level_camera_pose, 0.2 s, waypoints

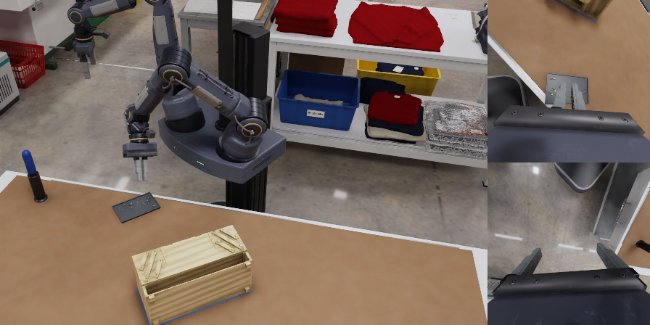R -593 875 1710, 0 100 0, 7 0 -100, 110. L -339 1073 1277, 9 76 -64, -83 -30 -47, 10. Base. Camera 1186, 1 62 79, 100 -2 0
R352719677500600500507500400110 L415768569509576436417470453010 B500500500

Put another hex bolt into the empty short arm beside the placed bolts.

L412775573506573432405483474010
